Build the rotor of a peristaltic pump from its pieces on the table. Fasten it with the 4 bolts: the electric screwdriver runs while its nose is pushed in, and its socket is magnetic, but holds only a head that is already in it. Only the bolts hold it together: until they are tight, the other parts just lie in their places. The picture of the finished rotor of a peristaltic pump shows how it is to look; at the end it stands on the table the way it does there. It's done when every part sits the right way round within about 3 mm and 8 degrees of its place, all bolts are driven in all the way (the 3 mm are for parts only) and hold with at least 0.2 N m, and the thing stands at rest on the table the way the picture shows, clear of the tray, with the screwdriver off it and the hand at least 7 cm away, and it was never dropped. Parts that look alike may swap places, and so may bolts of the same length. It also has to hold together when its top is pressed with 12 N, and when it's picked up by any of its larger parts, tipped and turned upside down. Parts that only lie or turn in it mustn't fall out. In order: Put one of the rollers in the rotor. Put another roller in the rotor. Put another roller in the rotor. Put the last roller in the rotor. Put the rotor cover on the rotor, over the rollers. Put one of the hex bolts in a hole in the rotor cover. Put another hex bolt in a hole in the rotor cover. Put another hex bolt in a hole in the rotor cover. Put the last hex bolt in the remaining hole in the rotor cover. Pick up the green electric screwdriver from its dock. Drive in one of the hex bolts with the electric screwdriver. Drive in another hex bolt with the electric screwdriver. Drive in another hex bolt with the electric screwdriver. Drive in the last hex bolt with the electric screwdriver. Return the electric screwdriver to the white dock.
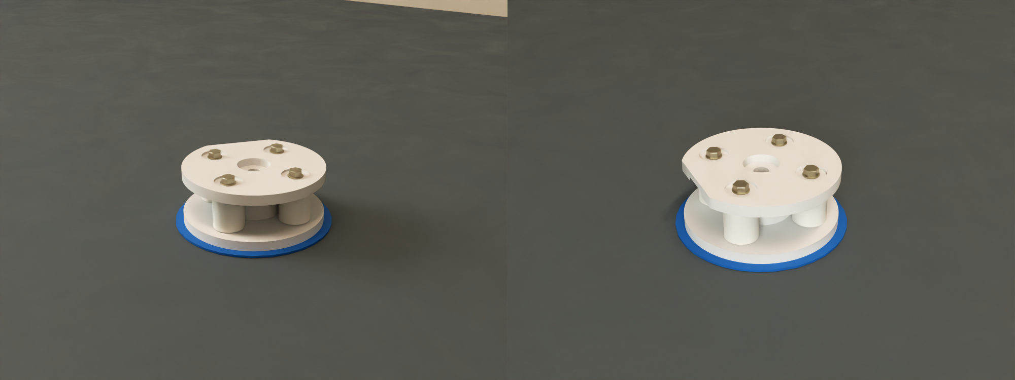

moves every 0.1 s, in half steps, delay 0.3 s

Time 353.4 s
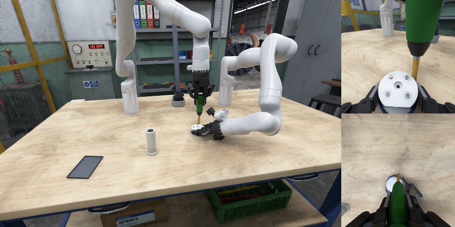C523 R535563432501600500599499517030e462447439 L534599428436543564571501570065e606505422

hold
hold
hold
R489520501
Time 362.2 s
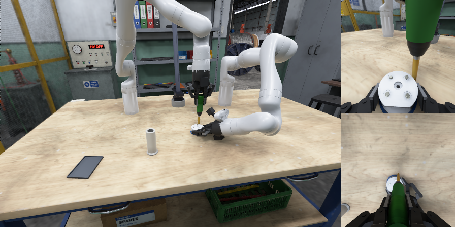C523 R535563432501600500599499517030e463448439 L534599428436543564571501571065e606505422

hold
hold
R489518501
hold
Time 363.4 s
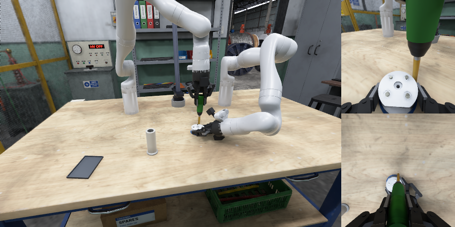C523 R535563431502600500599498517030e462447439 L534599428436543564571501571065e606505422

hold
hold
hold
hold
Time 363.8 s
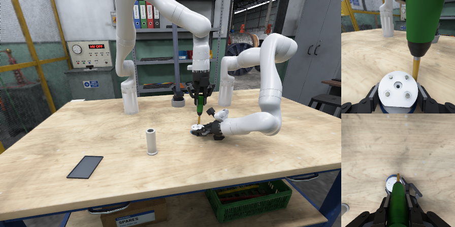C523 R535563431502600500599498517030e462447439 L534599428436543564571501571065e606505422

hold
hold
hold
hold
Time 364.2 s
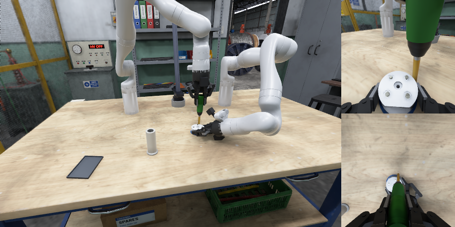C523 R535563431502600500599498517030e462447439 L534599428436543564571501571065e606505422

hold
hold
hold
hold
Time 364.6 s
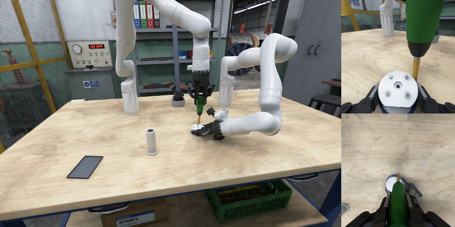C523 R535563431502600500599498517030e462447439 L534599428436543564571501571065e606505422

hold
hold
hold
hold
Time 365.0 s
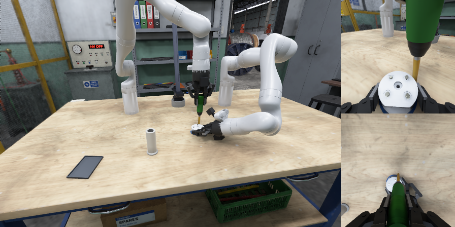C523 R535563431502600500599498517030e462447439 L534599428436543564571501571065e606505422

hold
hold
hold
hold
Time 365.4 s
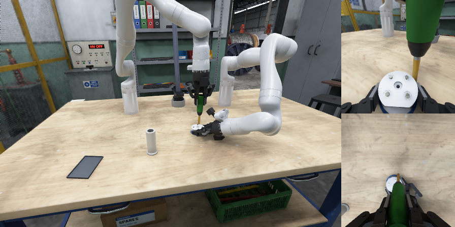C523 R535563431502600500599498517030e462447439 L534599428436543564571501571065e606505422

hold
hold
hold
hold
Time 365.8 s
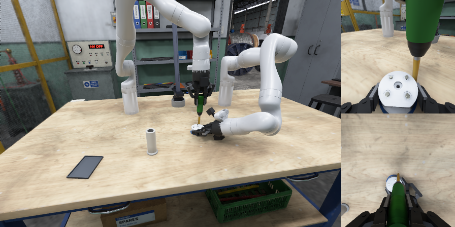C523 R535563431502600500599498517030e462447439 L534599428436543564571501571065e606505422

hold
hold
hold
hold
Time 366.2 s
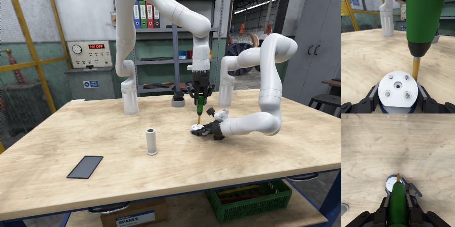C523 R535563431502600500599498517030e462447439 L534599428436543564571501571065e606505422

hold
hold
hold
hold
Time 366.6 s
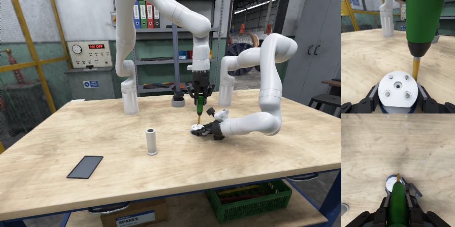C523 R535563431502600500599498517030e462447439 L534599428436543564571501571065e606505422

hold
hold
hold
hold
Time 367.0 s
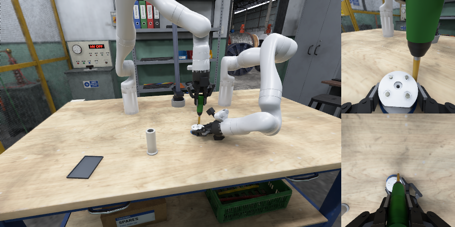C523 R535563431502600500599498517030e462447439 L534599428436543564571501571065e606505422

hold
hold
hold
hold
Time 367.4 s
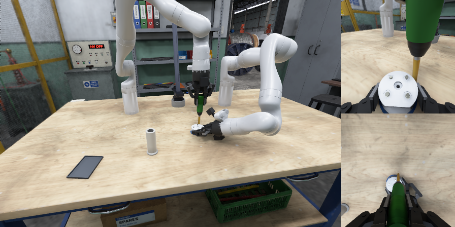C523 R535563431502600500599498517030e462447439 L534599428436543564571501571065e606505422

hold
hold
hold
hold
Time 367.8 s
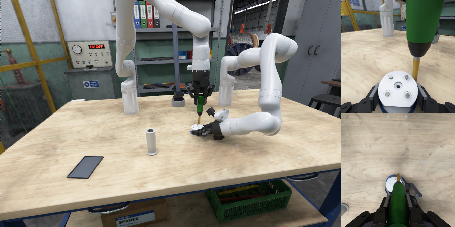C523 R535563431502600500599498517030e462447439 L534599428436543564571501571065e606505422

hold
hold
hold
hold
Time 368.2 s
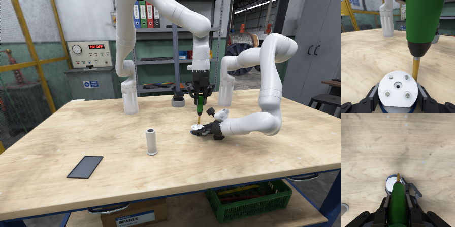C523 R535563431502600500599498517030e462447439 L534599428436543564571501571065e606505422

hold
hold
hold
hold
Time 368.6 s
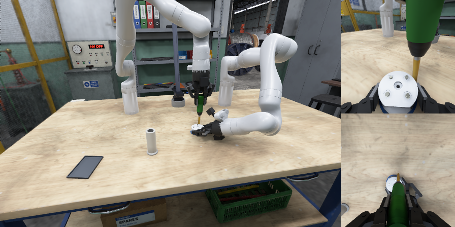C523 R535563431502600500599498517030e462447439 L534599428436543564571501571065e606505422

hold
hold
hold
hold
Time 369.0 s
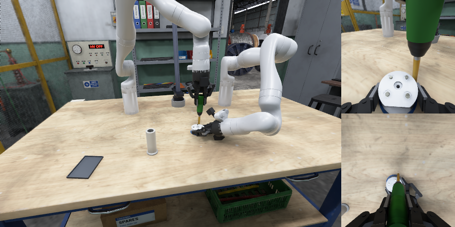C523 R535563431502600500599498517030e462447439 L534599428436543564571501571065e606505422

hold
hold
hold
hold
